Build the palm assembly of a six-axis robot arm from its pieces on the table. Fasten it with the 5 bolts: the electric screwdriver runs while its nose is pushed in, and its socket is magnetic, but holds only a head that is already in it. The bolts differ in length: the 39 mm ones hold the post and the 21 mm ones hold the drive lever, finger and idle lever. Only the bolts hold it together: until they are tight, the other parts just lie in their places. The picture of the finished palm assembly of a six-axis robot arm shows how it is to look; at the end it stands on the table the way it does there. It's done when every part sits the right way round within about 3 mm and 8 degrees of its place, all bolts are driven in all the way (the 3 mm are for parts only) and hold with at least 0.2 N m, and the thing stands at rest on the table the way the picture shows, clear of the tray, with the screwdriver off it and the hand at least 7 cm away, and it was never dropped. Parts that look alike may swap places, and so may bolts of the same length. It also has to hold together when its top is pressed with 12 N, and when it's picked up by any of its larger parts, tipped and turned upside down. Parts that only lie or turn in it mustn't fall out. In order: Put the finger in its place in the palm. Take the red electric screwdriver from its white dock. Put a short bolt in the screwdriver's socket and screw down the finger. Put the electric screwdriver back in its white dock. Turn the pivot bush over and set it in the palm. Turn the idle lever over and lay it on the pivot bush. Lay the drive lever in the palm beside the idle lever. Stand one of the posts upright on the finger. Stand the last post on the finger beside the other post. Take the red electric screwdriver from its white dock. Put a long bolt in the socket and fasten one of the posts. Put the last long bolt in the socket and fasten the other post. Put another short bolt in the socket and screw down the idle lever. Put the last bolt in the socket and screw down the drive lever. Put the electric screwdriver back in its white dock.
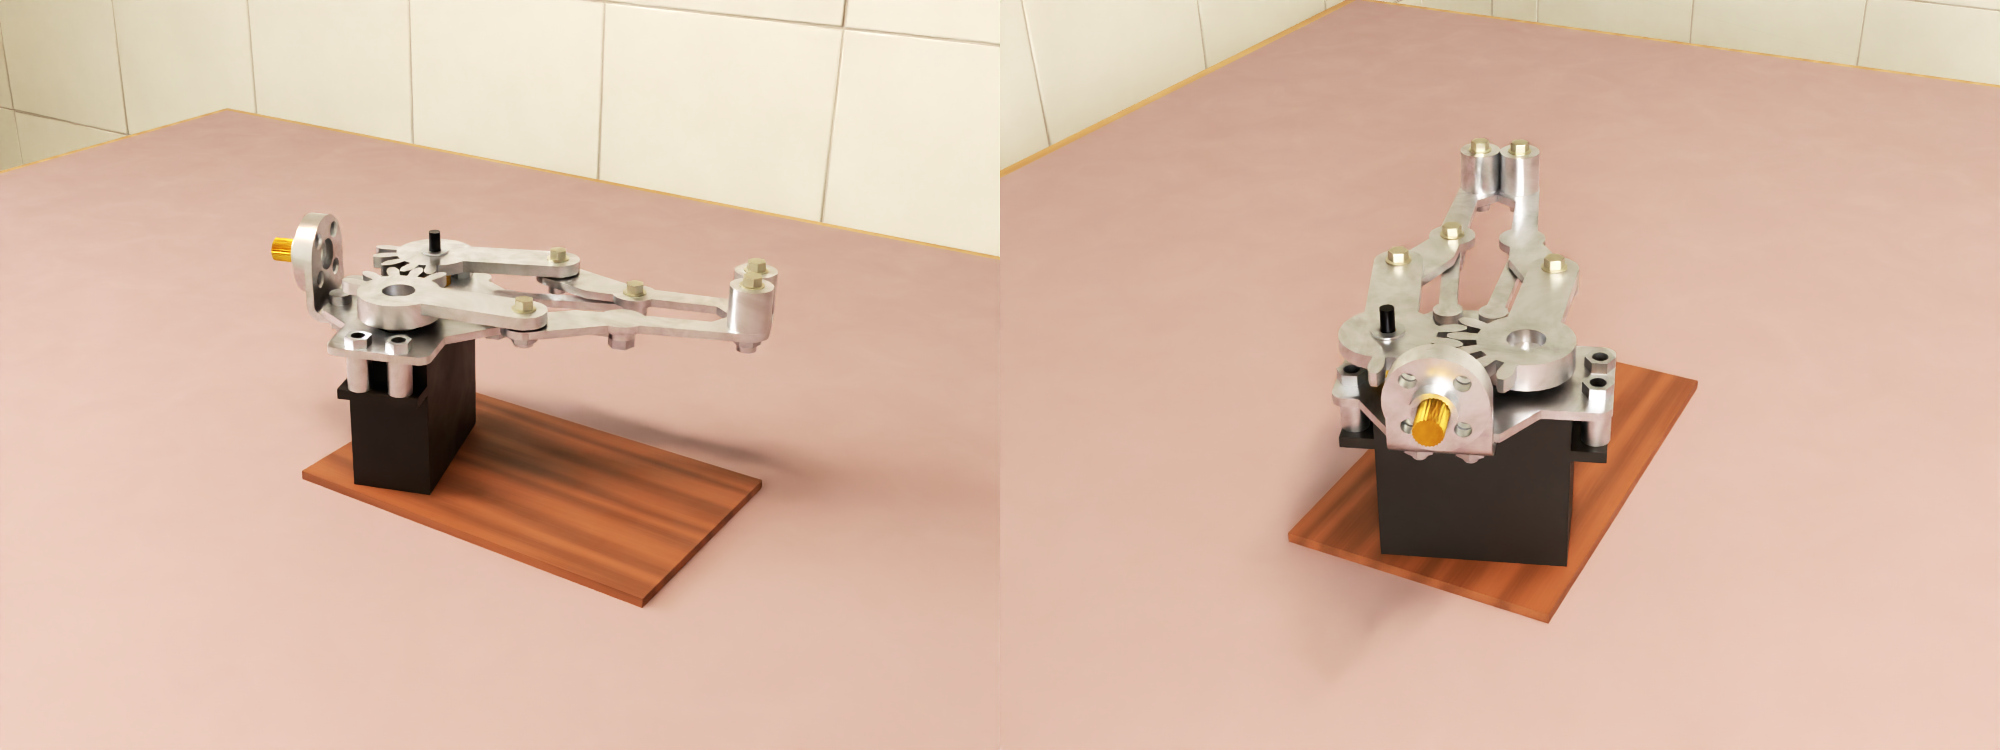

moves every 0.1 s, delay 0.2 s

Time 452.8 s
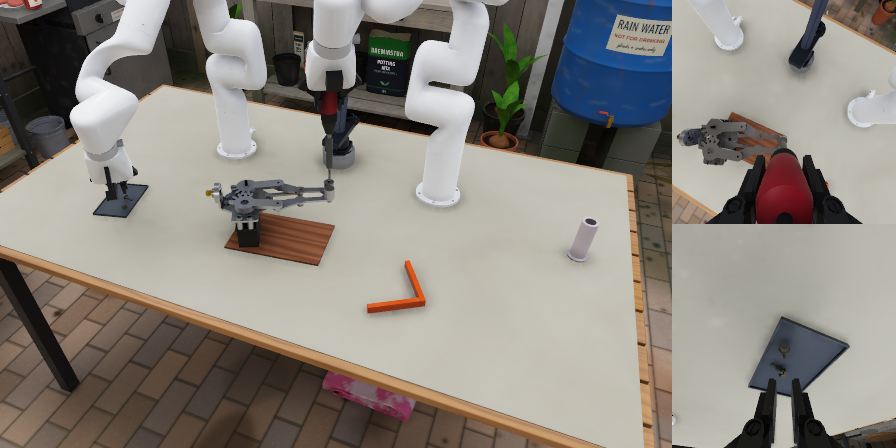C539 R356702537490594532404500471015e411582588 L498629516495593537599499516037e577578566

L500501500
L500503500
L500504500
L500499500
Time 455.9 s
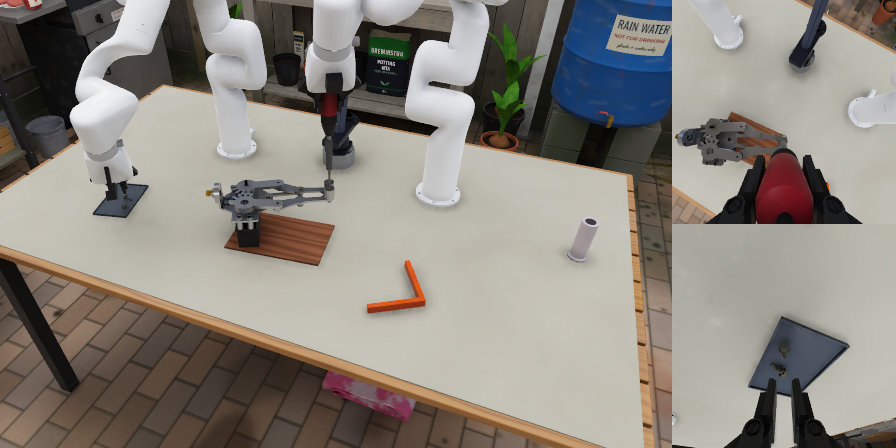C539 R356702537490594532404500471015e411582588 L498630516495593537599499516037e577578566

hold
hold
hold
hold
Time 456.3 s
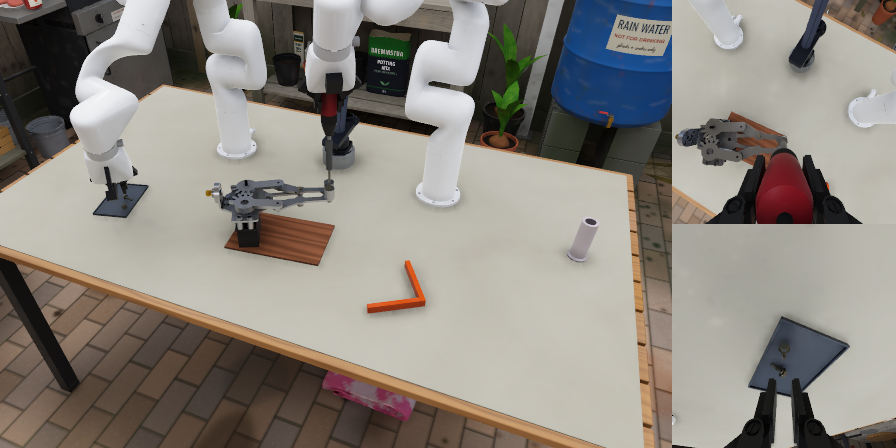C539 R356702537490594532404500471015e411582588 L498630516495593537599499516037e577578566

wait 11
L500500499
L500501499
L500503500
L500505500
L500505500
L500505500
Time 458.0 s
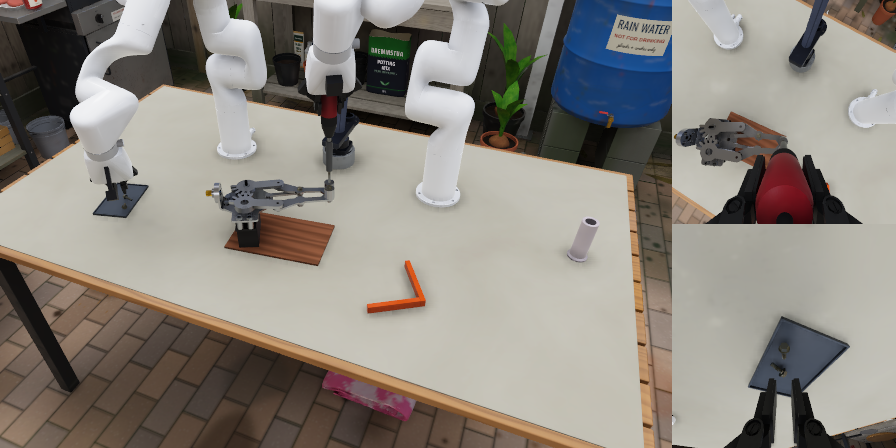C539 R356702537490594532404500471015e411582588 L498631516495593537599499516037e577578566

L500505500
L500505500
L500503499
L501502499
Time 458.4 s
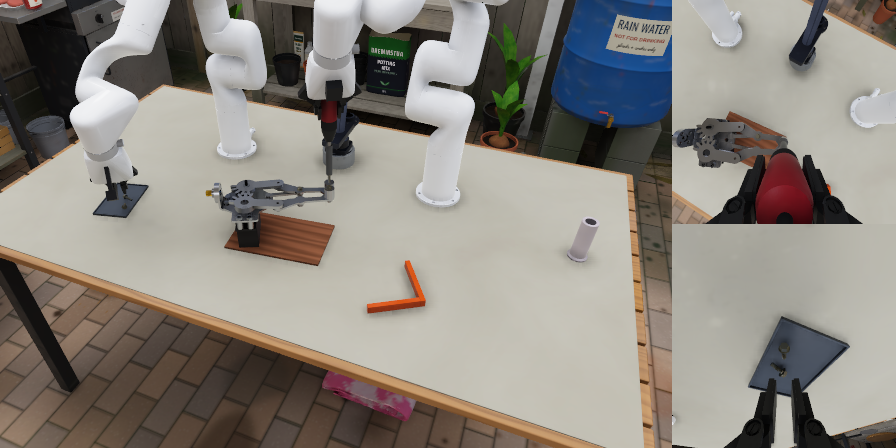C539 R356702537490594532404500471015e411582588 L498634516495593537599499516037e577578566

L501502499
L500502499
L499501499
L499501499
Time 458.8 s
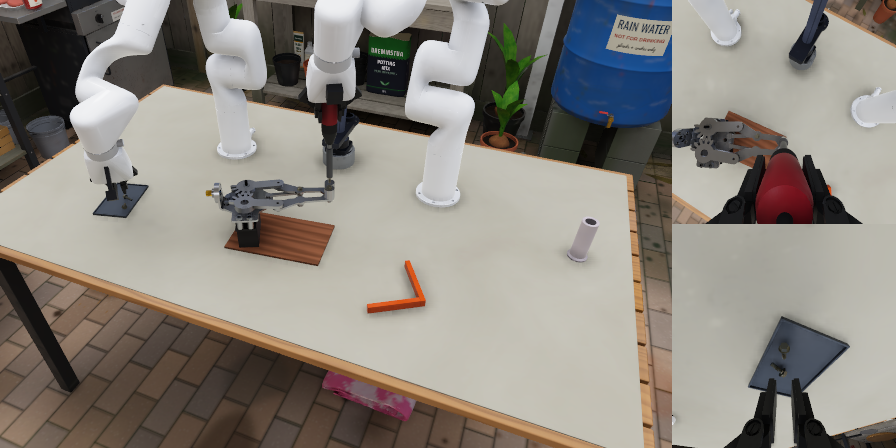C539 R356702537490594532404500471015e411582588 L498635516495593537599499516037e577578566

L500502500
L500502500
L500502500
L500503500
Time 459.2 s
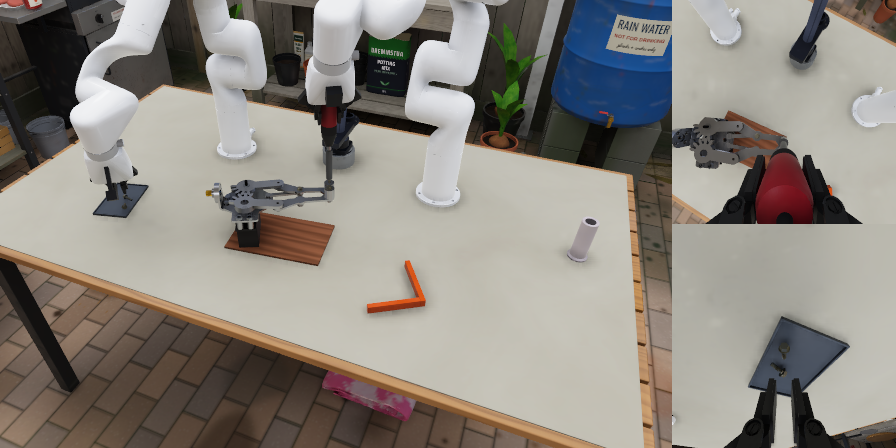C539 R356702537490594532404500471015e411582588 L498637516495593537599499516037e577578566

L501503499
L501502499
L500503500
L500503501
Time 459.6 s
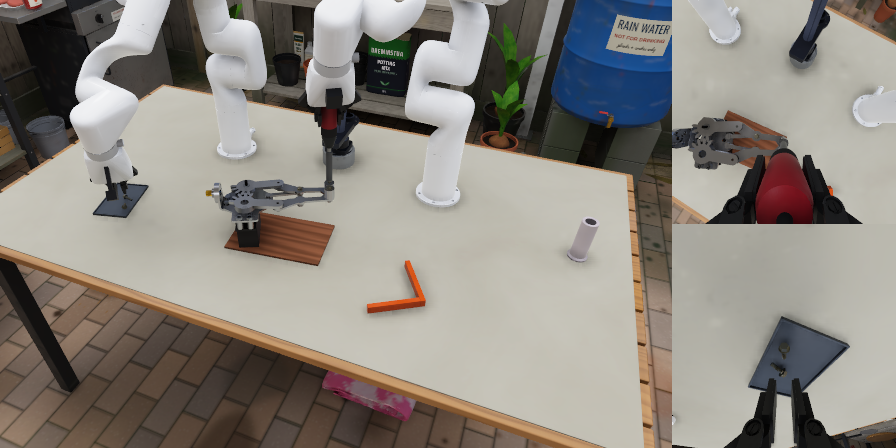C539 R356702537490594532404500471015e411582588 L498638516495593537599499516037e577578566

L500499500
hold
hold
hold
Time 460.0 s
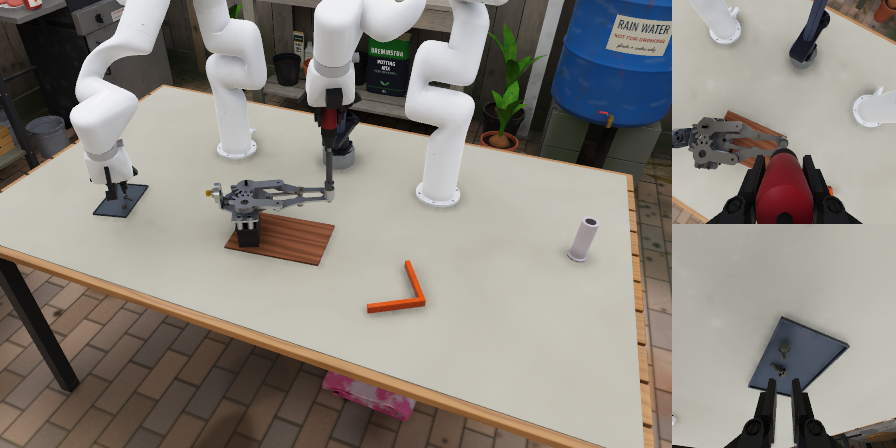C539 R356702537490594532404500471015e411582588 L498638516495593537599499516037e577578566

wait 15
L500499500
hold
hold
hold
L500500500
L500501500
L500502500
L500499500
hold
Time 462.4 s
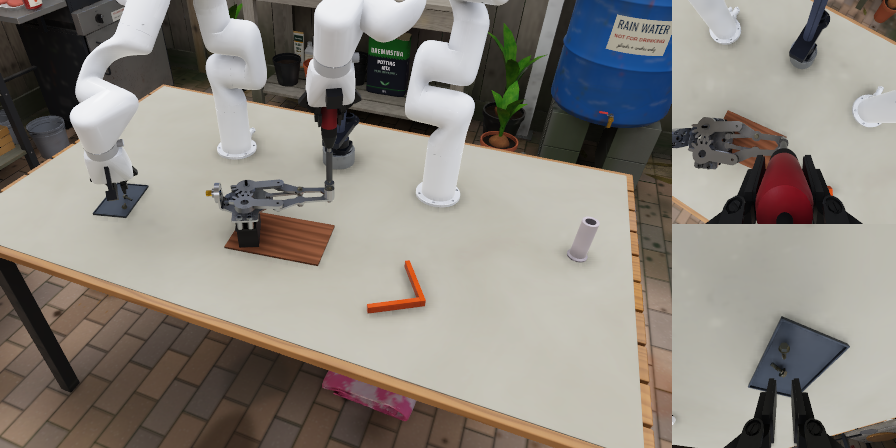C539 R356702537490594532404500471015e411582588 L498638516495593537599499516037e577578566

hold
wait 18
L499499501
hold
L500501500
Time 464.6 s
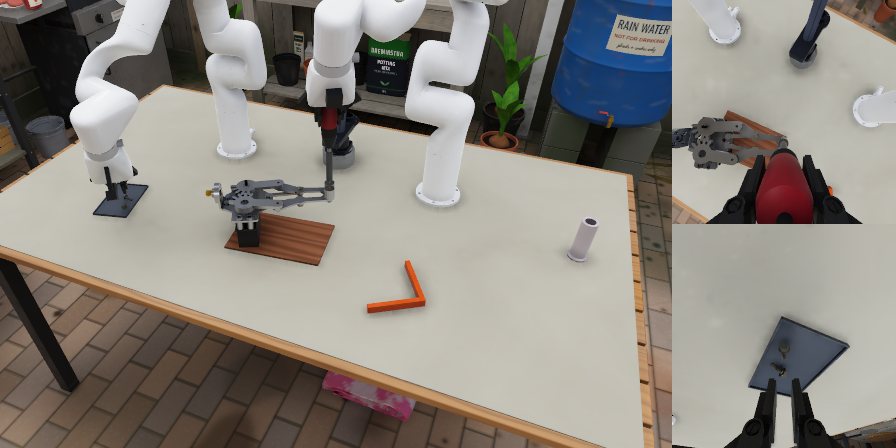C539 R356702537490594532404500471015e411582588 L498638516495593537599499516037e577578566

L501502499
L501502500500499500500
L500499500
hold
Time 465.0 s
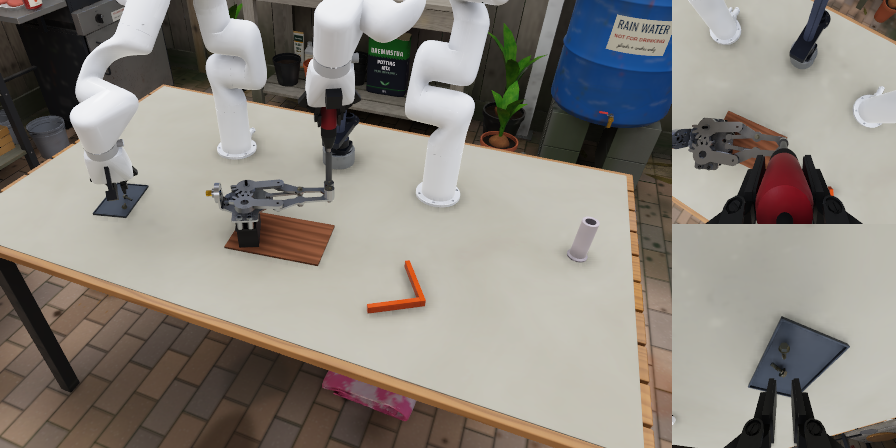C539 R356702537490594532404500471015e411582588 L498638516495593537599499516037e577578566

hold
hold
hold
hold
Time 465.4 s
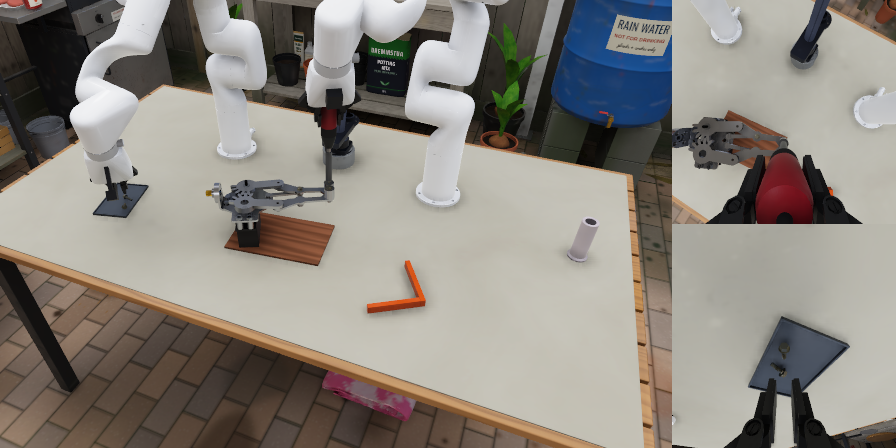C539 R356702537490594532404500471015e411582588 L498638516494593537599499517037e577578567

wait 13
L500500500
L500502500
L500505500
L501506500
hold
hold
L500504500
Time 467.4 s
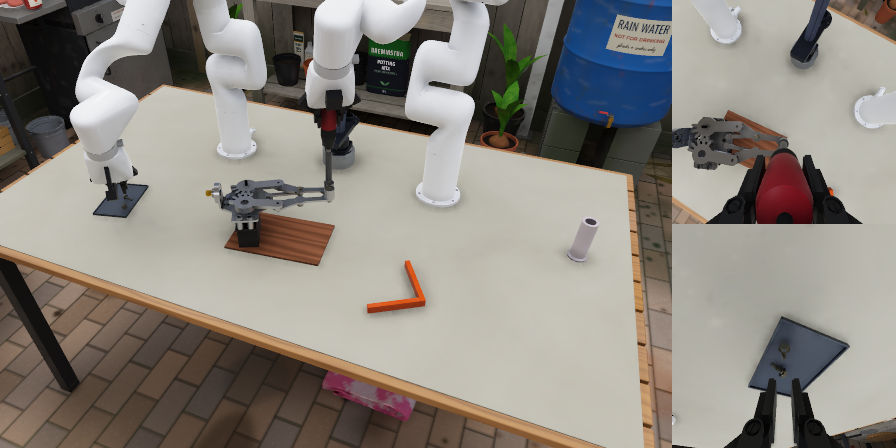C539 R356702537490594532404500471015e411582588 L498638516494593537599499517037e577578566

L500505500
hold
hold
L501505500
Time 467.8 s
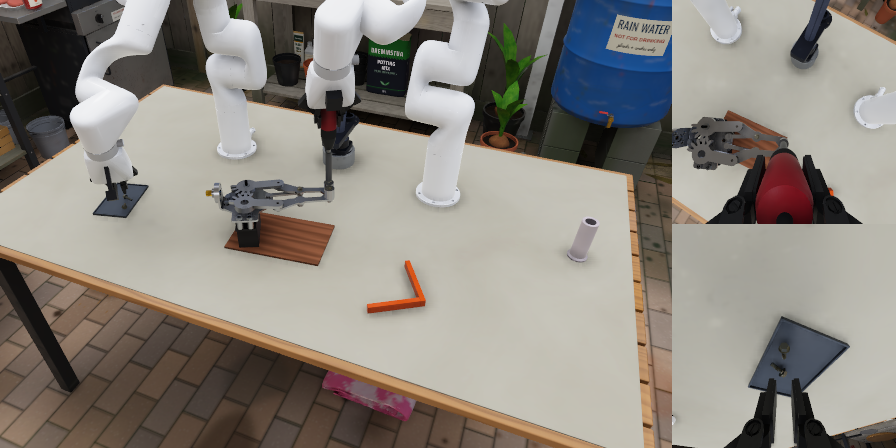C539 R356702537490594532404500471015e411582588 L498639516495593537599499517037e577578566

hold
hold
hold
L501505500
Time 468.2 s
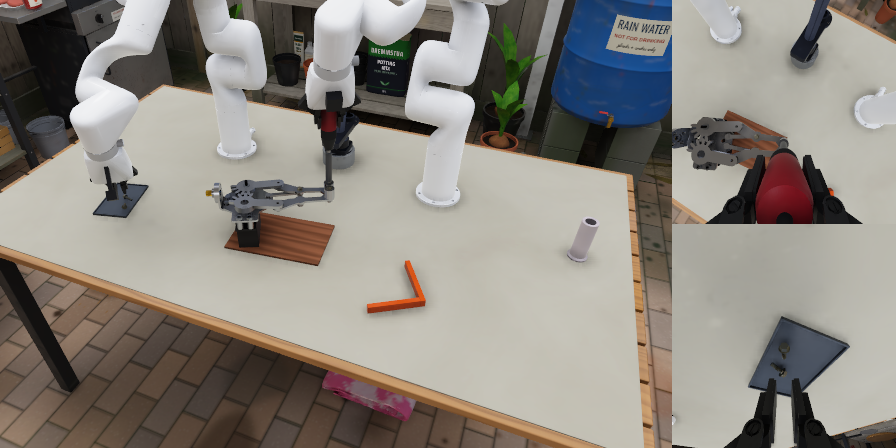C539 R356702537490594532404500471015e411582588 L498639516494593537599499517037e577578566

hold
hold
L500505500
hold
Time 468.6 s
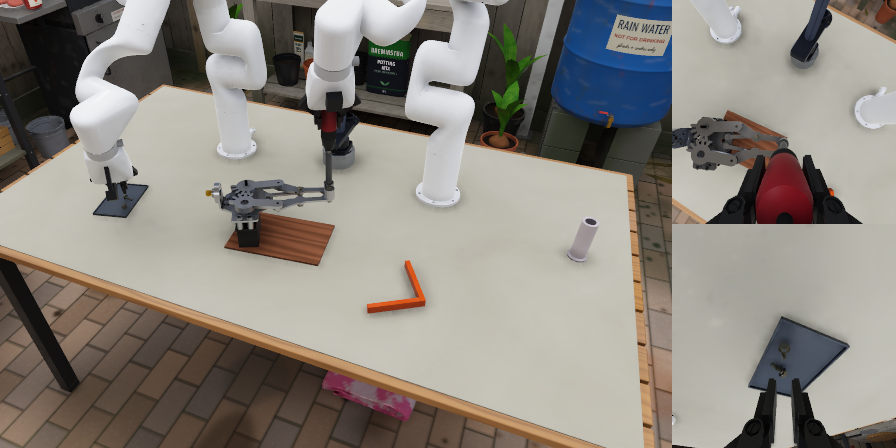C539 R356702537490594532404500471015e411582588 L498639516494593537599499517037e577578566

hold
hold
L501505500
hold
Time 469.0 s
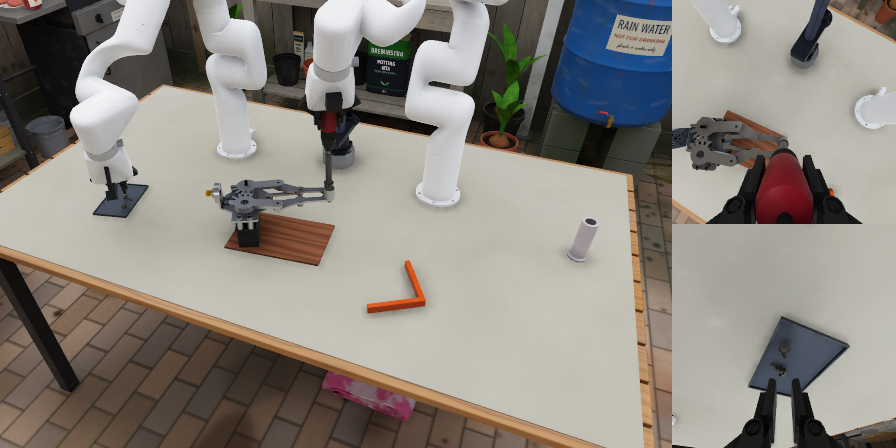C539 R356702537490594532404500471015e411582588 L498640516495593537599499517037e577578566

hold
hold
L501505500
hold
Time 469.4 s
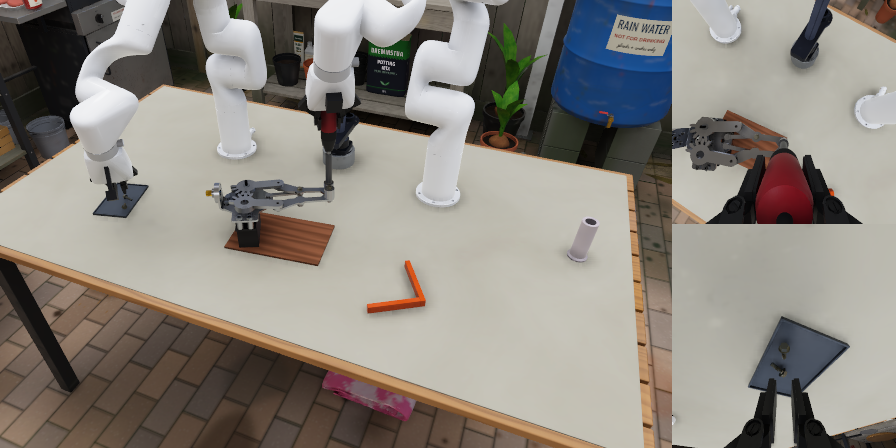C539 R356702537490594532404500471015e411582588 L498640516494593537599499517037e577578566

L501505500
hold
L501505500
hold
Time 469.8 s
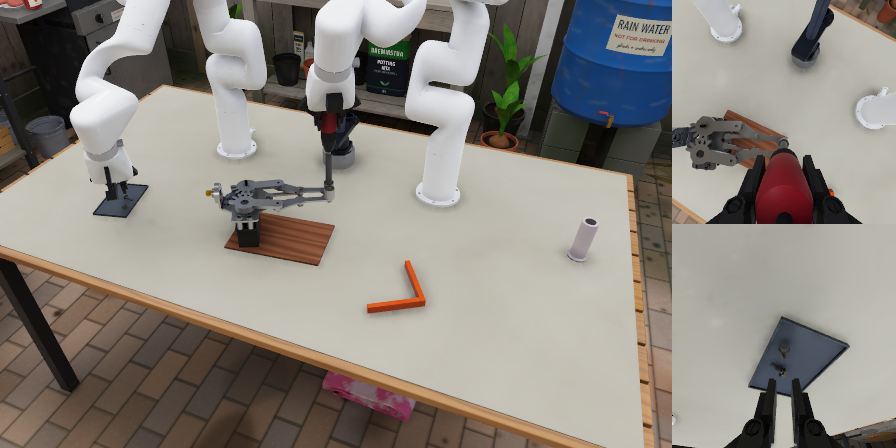C539 R356702537490594532404500471015e411582588 L498640516494593537599500517037e577578567

hold
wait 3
Le504500497
hold
hold
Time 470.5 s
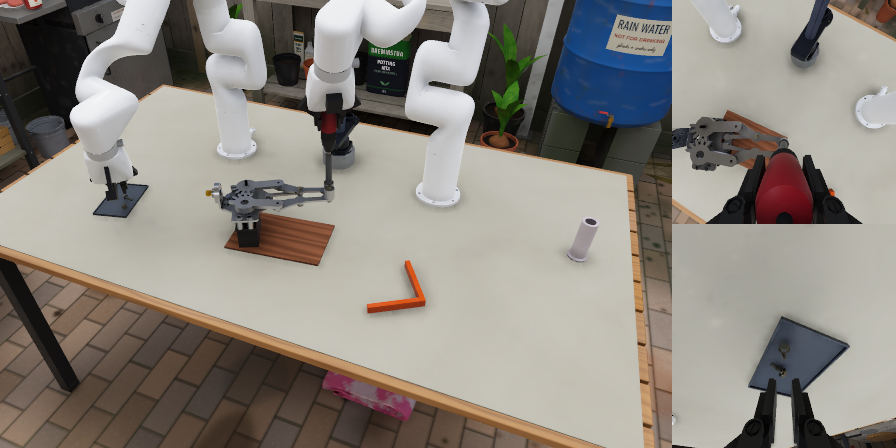C539 R356702537490594532404500471015e411582588 L498640516494593537599500517037e578578566

L501504500
L501502500
L501498500
L500495500
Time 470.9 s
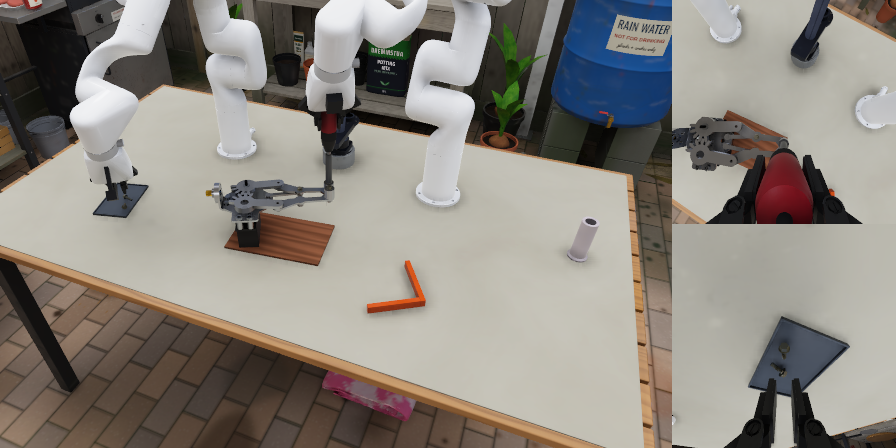C539 R356702537490594532404500471015e411582588 L498640516494593537599500517037e578578566

L500492500
L500487500
L500481500500500500500
L500478500
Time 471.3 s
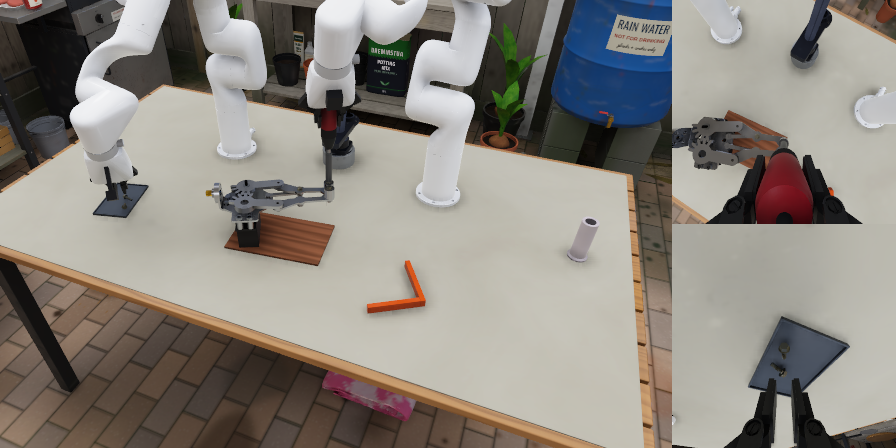C539 R356702537490594532404500471015e411582588 L498637516494593537599500517037e578578566

L500480499
L500488500
L500495500
hold
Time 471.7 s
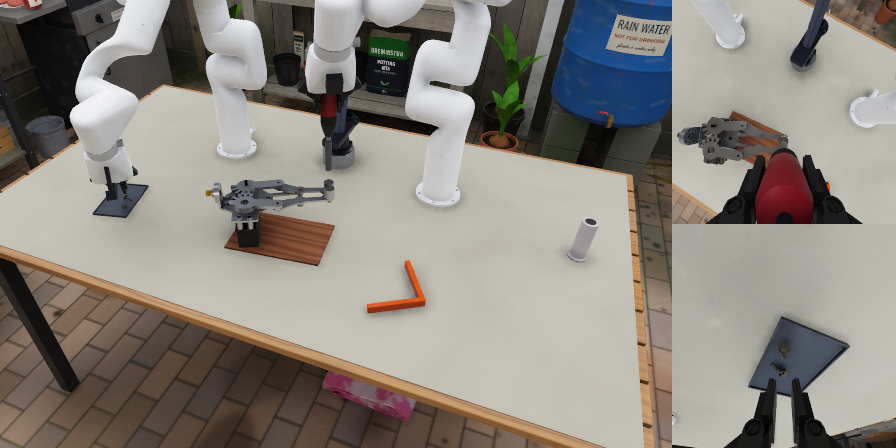C539 R356702537490594532404500471015e411582588 L498630516494593537599500517037e578578565

hold
hold
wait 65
R500504501
R500510501500501500500
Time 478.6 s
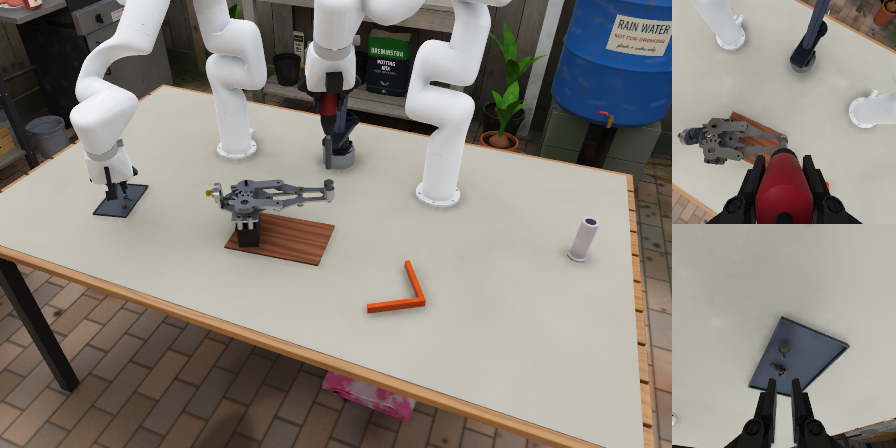C539 R356702537490594532404500471015e411582588 L498629516494593537599500517037e578578565

R501516503
R500518502500501500500
R499517502
R499514500500501500500
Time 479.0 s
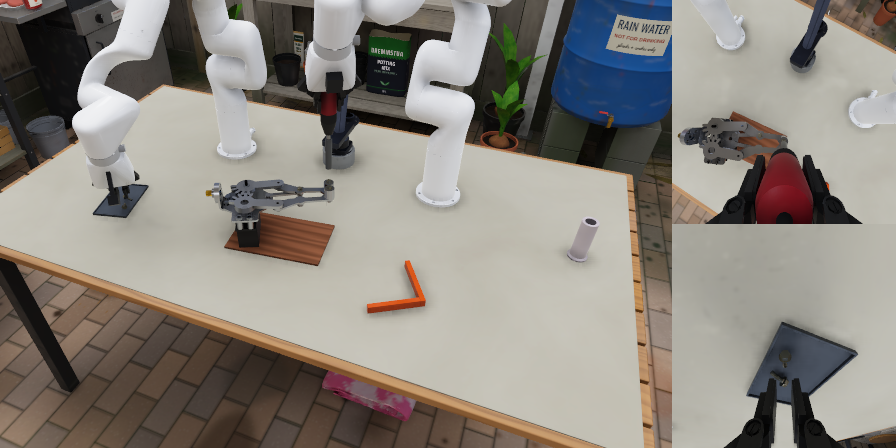C539 R356708538491594533404500472015e410584585 L498629516494593537599500517037e578578565

R500510500
R500507499
hold
R500502499
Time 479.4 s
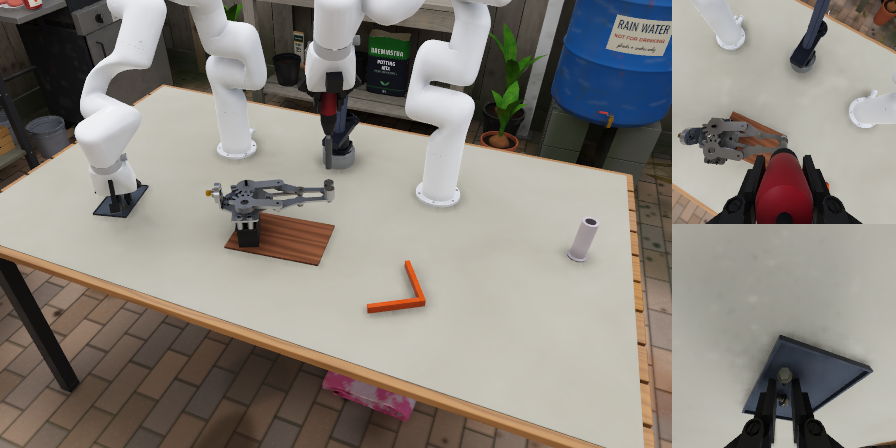C539 R356713538491594533404501473015e409585581 L498629516494593537599500517037e578578565

hold
R500501500
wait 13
R500501500500500500493
R500501500500500500493
R500501500500500500493
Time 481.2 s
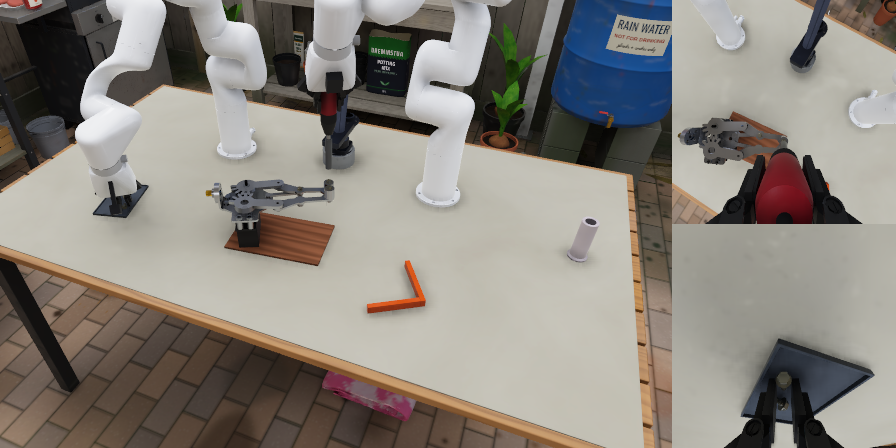C539 R356713538491594533404500473015e409586581 L498629516494593537599500517037e578578565

R500501501500500500487
R500498500
hold
R500501500
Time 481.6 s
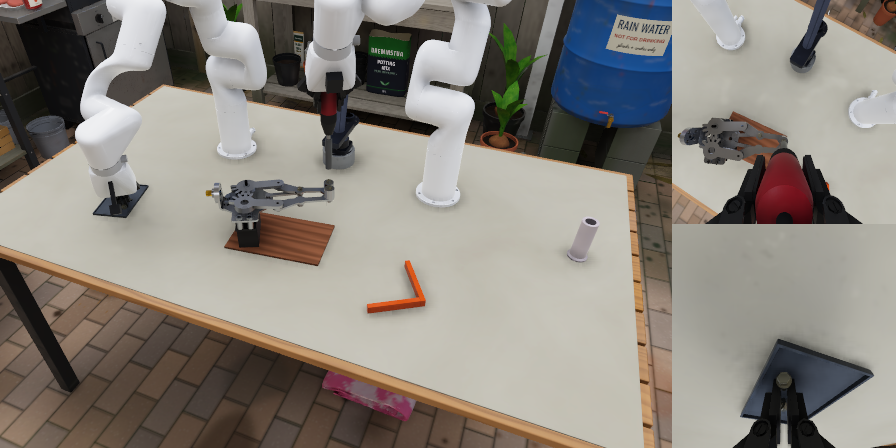C539 R356713538491594533404500473006e409586581 L498629516494593537599500517037e578578565

hold
hold
hold
hold
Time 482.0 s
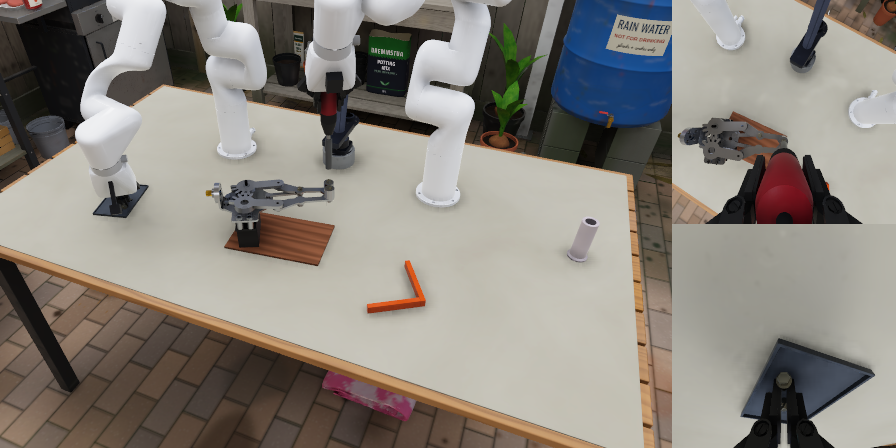C539 R356713538491594533404500473005e409586581 L498629516494593537599500517037e578578565

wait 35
R500497500 L494498502500499500500
R501490500 L484496505500496500500
R502481499499499499500 L472493509500494500500
R505474498499498497500 L463491510500492500500
R515474499497496493500 L458491511500491500500
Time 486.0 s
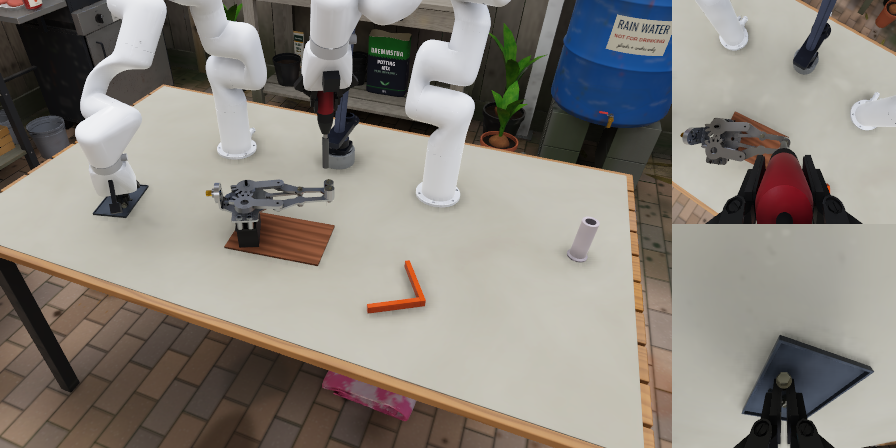C539 R356710538491594532404500473005e410584585 L493628517493593537598499521037e576578563

R528477498493492487500 L453490511500489501500
R536481499491490482500 L452489512500489501500
R539483499489489479500 L454490513500490500500
R541482499488488479500 L454491514500490500500
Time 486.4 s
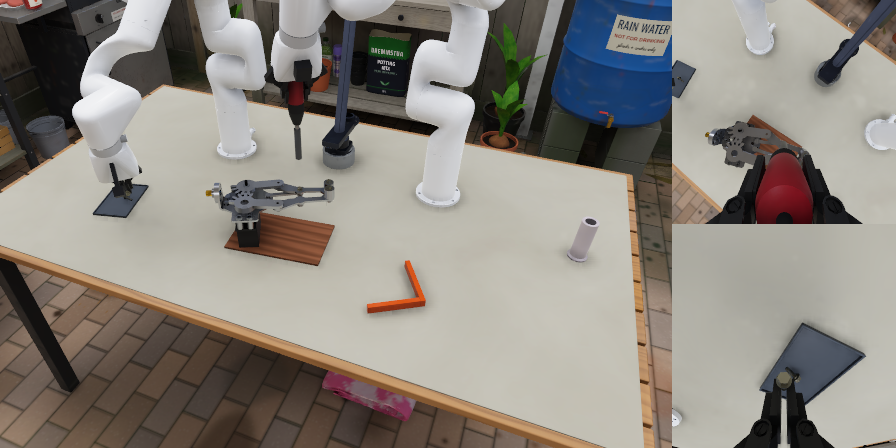C539 R365700537502597525407511464005e413580596 L474624522488593535594499535037e570577555

R542483500487488480500 L453491514499489501500
R543482500485488480500 L451491514500489501500
R540483500484488481500 L453491515500490501500
R540483499483488481500 L454491512500490501500
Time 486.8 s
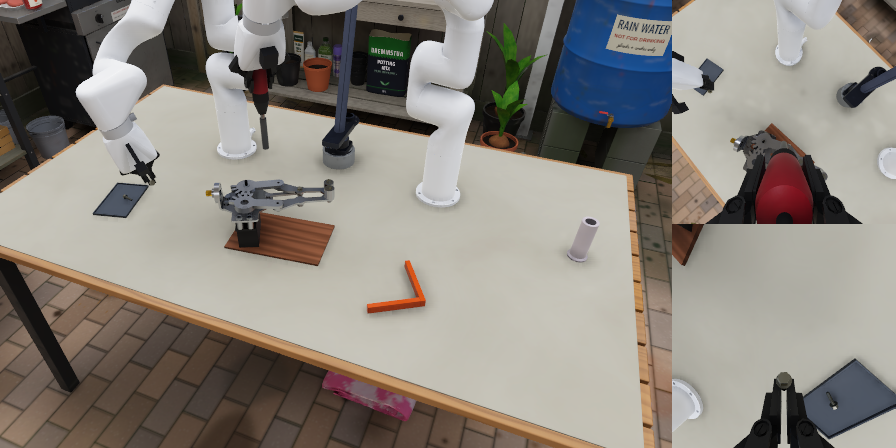C539 R383692537527596509422528444005e417577608 L454621528483593533587499549037e561579545

R541483499482489482500 L456490512500490501500
R541483500482490483500 L465492509500492500500
R538484499482491485500 L480494506500496501500
R536484499481492486500 L491497502500498501500
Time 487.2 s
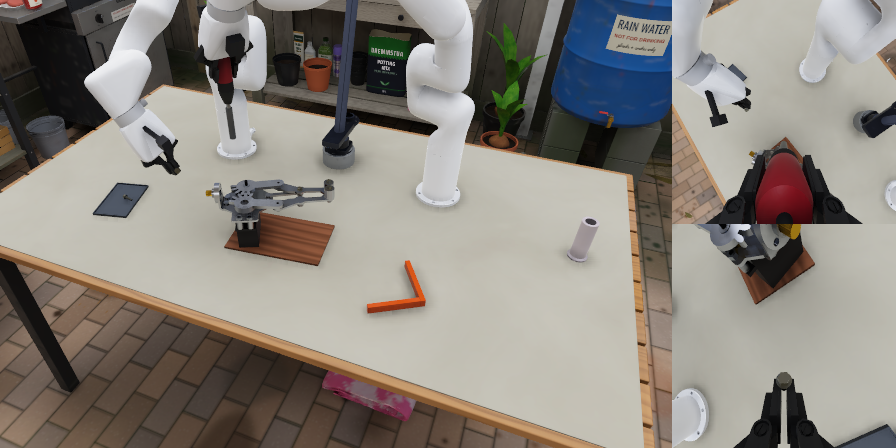C539 R401684537551585493441529424005e419577619 L434617533478593530579499561037e548584537

R537482499479493486500
R539480499478493486500
R539481499479493487500 L501498500
R530485500484495490500
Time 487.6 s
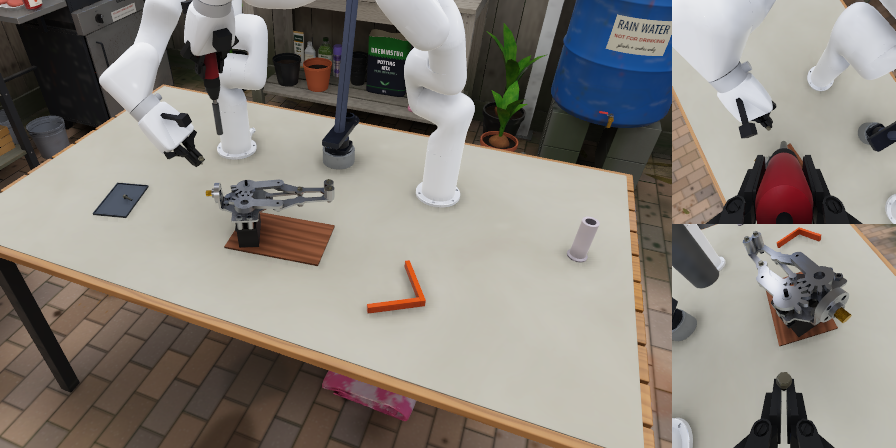C539 R417677536569568477456515411005e421579630 L430617534477593529577499564037e546585536

R518491500490497493500
R508496500495499496500
R503499500
hold
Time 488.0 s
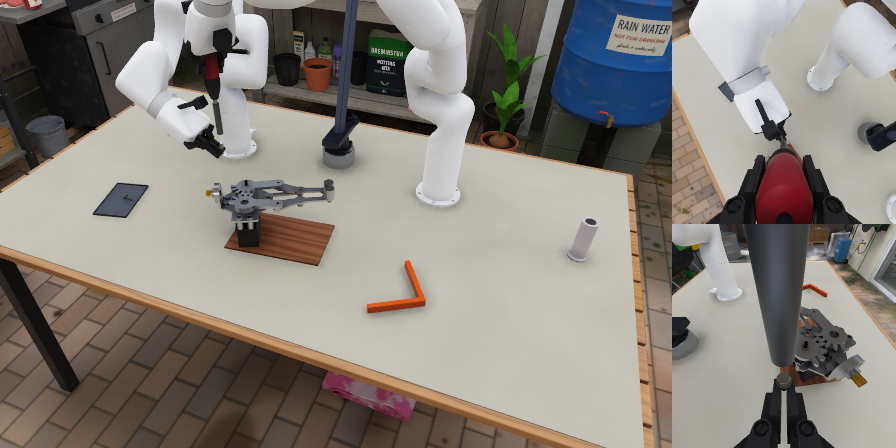C539 R428671536579553469463501407005e420580635 L430616534477593529577499564037e546585537

hold
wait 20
L500500500
L500502501
L501503501
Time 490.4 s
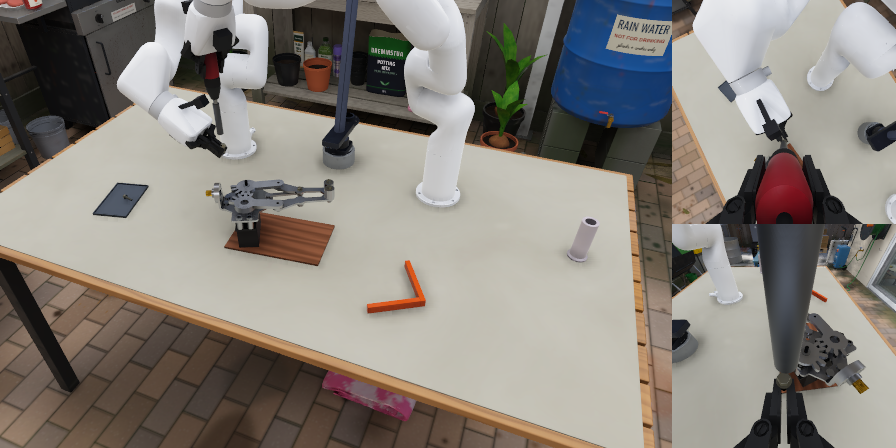C539 R428671536579553469463501407005e420580635 L430616534477593529577499564037e546585537

L501503500
L501504500499500500500
L501506500
L501504501
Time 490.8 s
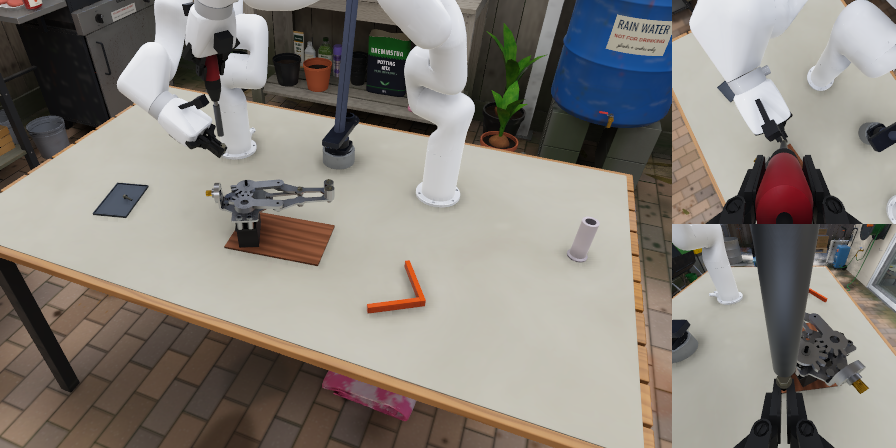C539 R428671536579553469463501407005e420580635 L431619535477593529577499564037e547584537

L501503500
L501504500
L501504500
L501504500
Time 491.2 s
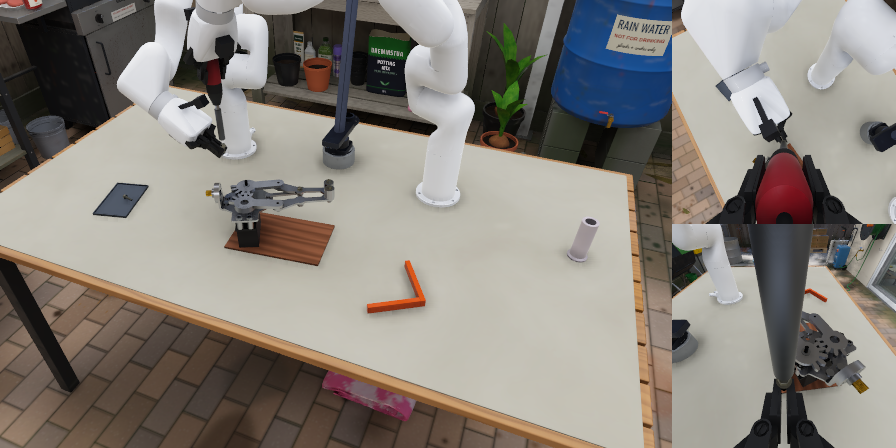C539 R428671536579553469463501407005e420580635 L431621535477593529577500563037e548584538

R500499500 L501505500
L501504500
L500504500
L499502500
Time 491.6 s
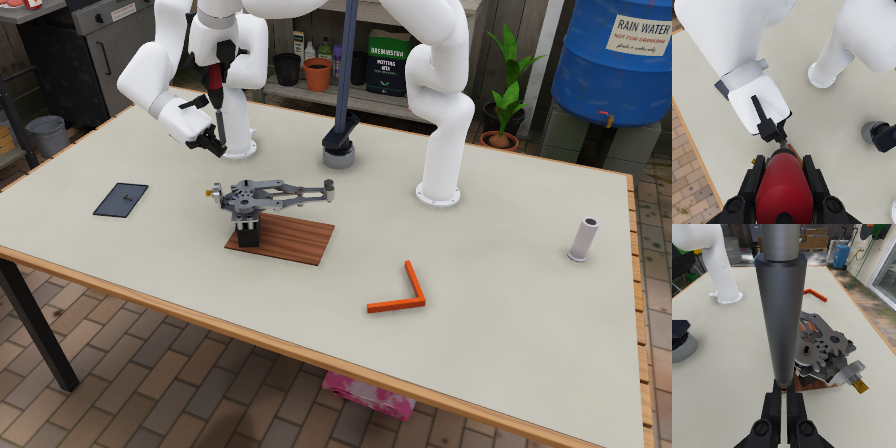C539 R428671536579553469463501407005e420580635 L431623535477593529577499564037e549583538

L499503500
L499504500
L500498500
hold
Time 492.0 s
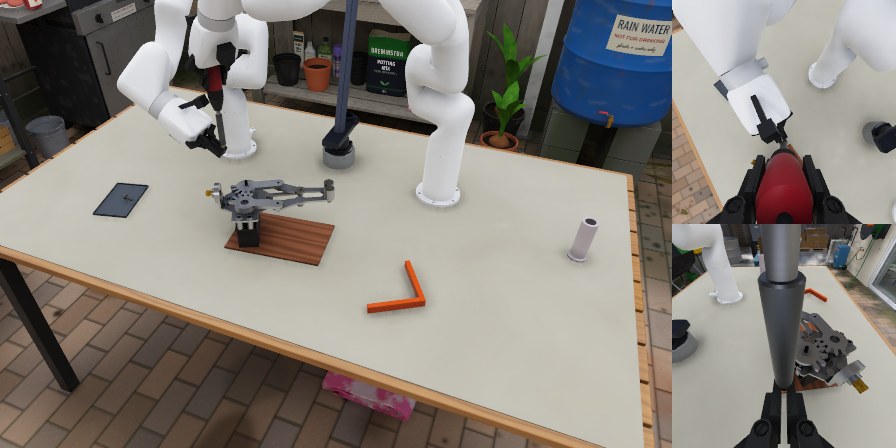C539 R428671536579553469463501407005e420580635 L431624535477593529577500564037e549583538

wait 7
L500500500
L500501500
L501503500
L501506500
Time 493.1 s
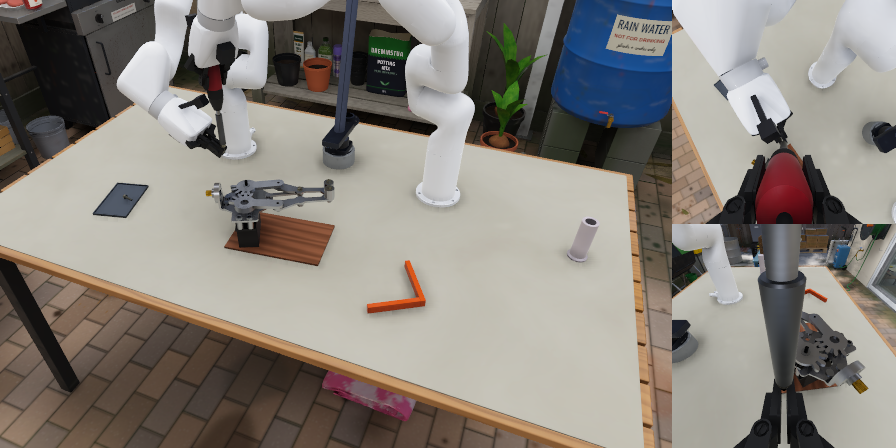C539 R428671536579553469463501407005e420580635 L431624535477593528577500564037e549583538

L501507500
L500507500
L500506500
hold
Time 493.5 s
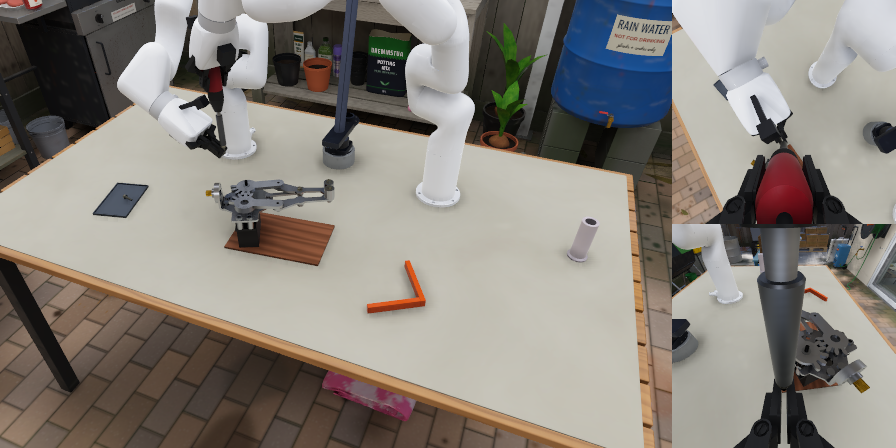C539 R428672536579553469463501407005e420580635 L431625535477593528577500564037e549583538

hold
hold
R499498500
hold
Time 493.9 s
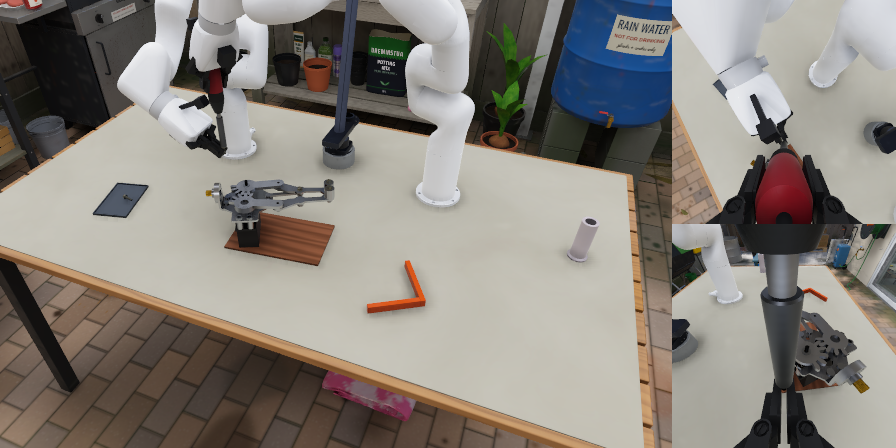C539 R428671536579553469463501407005e420580635 L431626535477593528577500564037e550583538

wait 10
L500502501
L500500501
R500499500500500500514 L500499500
R500499500500500500512 L500498500
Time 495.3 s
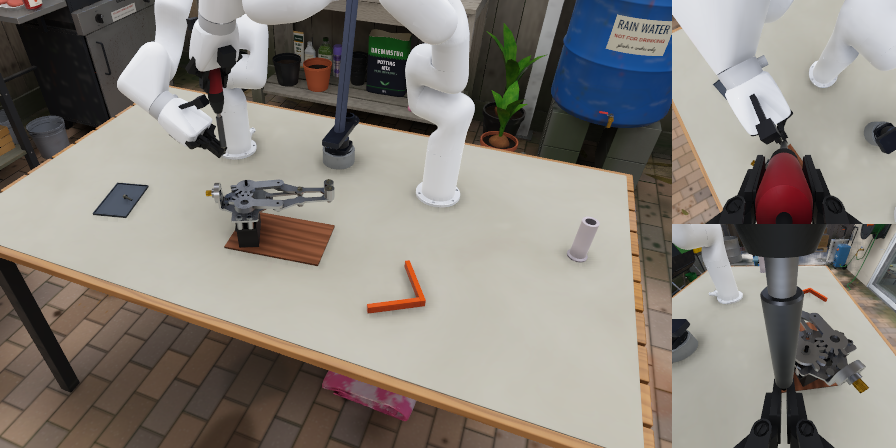C539 R428671536579553469463501407005e420580635 L431625535477593528577500564037e549583538

hold
hold
R497499502 L500498500
R490495505
